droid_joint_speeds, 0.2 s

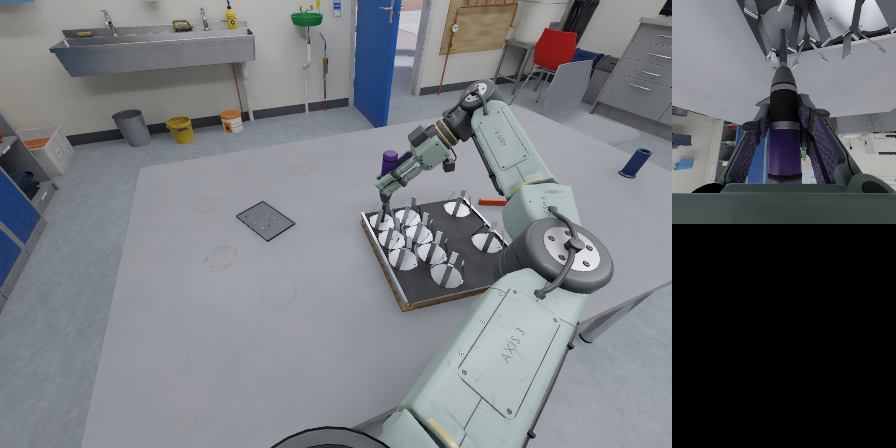R joints 55 95 -79 53 -47 98 99, 816 -146 159, 2 70 -71, -100 4 2, 32. Torso joints 570. Base. Camera 239 -4 547, 74 -3 -67, -4 -100 0

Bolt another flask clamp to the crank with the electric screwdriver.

[0.00, 0.00, 0.00, -0.01, 0.00, 0.00, 0.00, 0.83, 0.000, 0.000, 0.000, 0.00]
